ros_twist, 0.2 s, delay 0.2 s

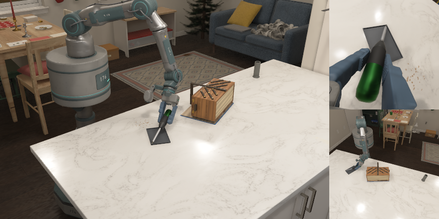R 569 -151 806, -3 -67 -74, -100 5 0, 36. Base. Camera 1124 -1556 1674, -31 83 -47, 94 35 -1

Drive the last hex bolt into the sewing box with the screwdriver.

twist: {linear: {x: -0.001, y: -0.005, z: -0.001}, angular: {x: 0.00, y: 0.00, z: 0.00}}
gripper: {position: 0.000}
cmd_vel: {linear: {x: 0.000, y: 0.000}, angular: {z: 0.00}}
